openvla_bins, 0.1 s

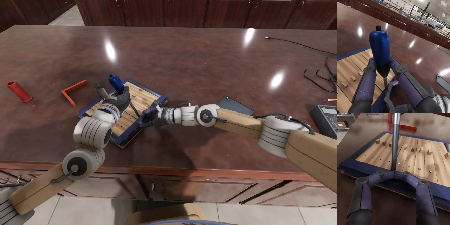R -127 22 654, -87 5 49, 30 -73 61, 0, tips 0 -6 130, 0 5 130. L -152 -87 552, 12 -58 81, 92 -25 -31, 16, tips 0 -9 150, 0 -42 157. Base. Head -8 50. Camera 548, 0 -64 -77

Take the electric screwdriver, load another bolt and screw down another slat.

128 128 128 128 128 128 0 128 128 128 128 128 128 129 129 129 128 128 128 3 128 128 130 128 128 128 128 128 128 128 128
